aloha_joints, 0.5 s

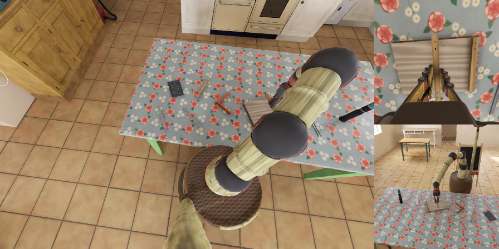R joints 60 24 45 67 1 44 -54, 346 -550 844, 0 0 -100, -11 -99 0, 16. Torso joints 215. Base. Camera 31 165 1684, 38 -12 -91, -31 -95 0
[1.048, 0.417, 0.784, 1.173, 0.011, 0.775, -0.939, 0.12, 0.215, 0.000, 0.000, 0.000]

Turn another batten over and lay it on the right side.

[1.088, 0.498, 0.772, 1.114, 0.000, 0.758, -0.998, 0.00, 0.215, 0.000, 0.000, 0.000]
